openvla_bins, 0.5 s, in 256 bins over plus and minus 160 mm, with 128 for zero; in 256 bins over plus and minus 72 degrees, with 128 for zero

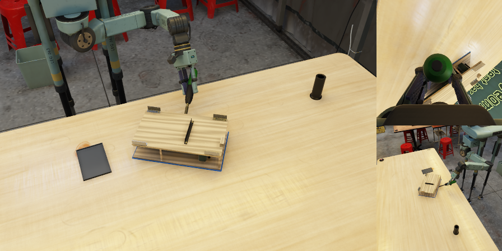R 10 -143 1429, 20 96 20, 72 -1 -69, 30. Base. Camera 1713, -3 -73 -68

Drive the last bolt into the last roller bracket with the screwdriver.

126 128 126 138 83 136 3 128 128 128
